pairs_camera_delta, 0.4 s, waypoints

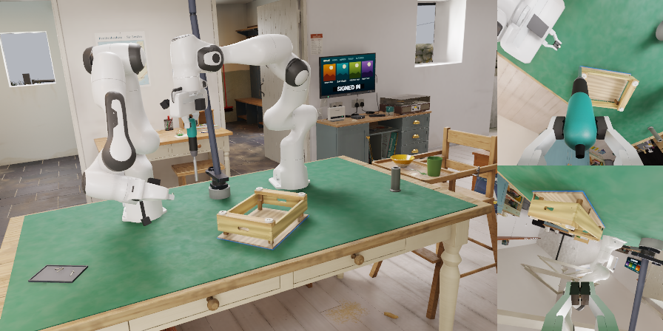R -273 109 1425, 87 20 45, -47 11 87, 2. L -195 -144 1406, 7 96 27, 36 -27 89, 35. Camera 650, -6 -96 -27

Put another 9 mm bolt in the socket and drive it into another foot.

R: position x=+65 y=-15 z=+30 rotation rx=+20.1 ry=+4.1 rz=+0.7 grip=-2 | L: position x=+0 y=-1 z=+0 grip=-10
